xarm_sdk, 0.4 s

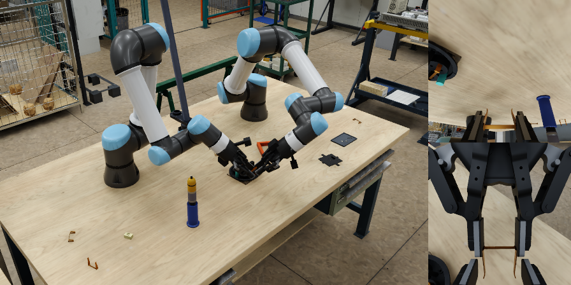R 519 -125 136, 49 50 -71, 71 -70 -1, 48. L 550 -94 150, -50 -50 -71, 72 -70 -1, 35. Camera 1393 -1133 1067, -62 59 -52, 68 73 0
right.set_servo_cartesian([518.9, -124.6, 135.9, -179.5, -44.8, 45.0])
right.set_gripper_position(478)
left.set_servo_cartesian([549.6, -93.6, 149.6, -178.8, 44.8, 46.8])
left.set_gripper_position(351)

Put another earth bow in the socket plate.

right.set_servo_cartesian([518.1, -125.4, 137.4, -179.5, -44.8, 45.0])
right.set_gripper_position(474)
left.set_servo_cartesian([549.5, -93.8, 149.7, -178.9, 44.8, 46.7])
left.set_gripper_position(264)
